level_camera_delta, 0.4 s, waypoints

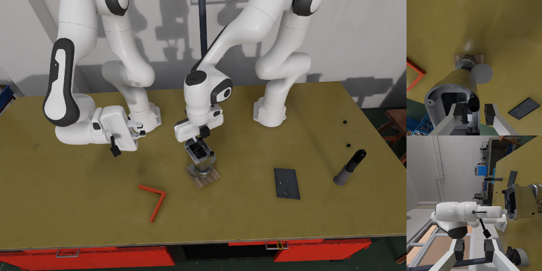R -247 550 535, 100 0 2, 0 100 0, 27. L -41 669 599, 0 100 0, 87 0 49, 28. Camera 884, -3 74 67, 100 4 0

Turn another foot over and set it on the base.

L500494500500500500500
